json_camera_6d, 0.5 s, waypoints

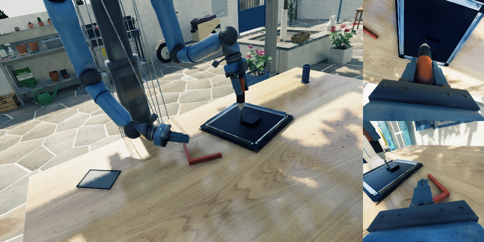R 19 71 906, 98 16 -13, -19 50 -84, 2. L 254 -131 952, 32 89 32, 70 -45 55, 38. Base. Camera 1342, -16 -86 -49
{"right": {"position": [0.019, 0.071, 0.906], "rotation": [0.068, -0.849, -0.523, -0.192, 0.504, -0.842], "gripper": 0.002}, "left": {"position": [0.254, -0.131, 0.952], "rotation": [-0.633, -0.045, 0.773, 0.702, -0.453, 0.549], "gripper": 0.038}, "base": [0.000, 0.000, 0.000]}

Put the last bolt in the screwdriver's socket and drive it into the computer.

{"right": {"position": [0.020, 0.072, 0.906], "rotation": [0.068, -0.849, -0.524, -0.192, 0.504, -0.842], "gripper": 0.003}, "left": {"position": [0.254, -0.133, 0.951], "rotation": [-0.625, -0.047, 0.779, 0.710, -0.448, 0.543], "gripper": 0.029}, "base": [0.000, 0.000, 0.000]}
